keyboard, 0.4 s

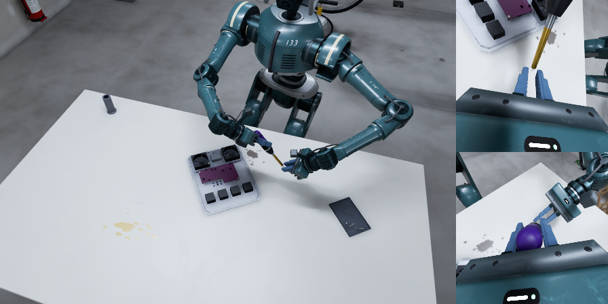R 144 922 777, 84 54 5, 36 -48 -80, 32. L 233 1027 739, -51 76 39, 43 -17 89, 16. Base. Camera 1136, 0 78 62, 100 0 0

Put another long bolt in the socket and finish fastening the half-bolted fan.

R> a2 r3 w1 x32 L> d12 r8 s6 k1 l1
